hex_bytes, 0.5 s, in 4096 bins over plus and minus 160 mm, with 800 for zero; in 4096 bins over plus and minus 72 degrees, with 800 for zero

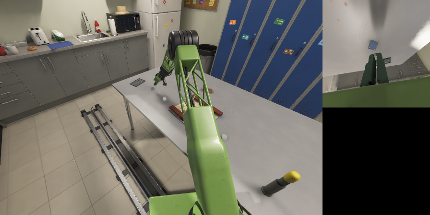R -62 674 1076, -45 84 31, -60 -2 -80, 6. Base. Head -5 42. Camera 748, 0 67 74, 100 0 0

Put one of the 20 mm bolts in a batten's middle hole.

CD36FB4A381196A818FFF800800800800800
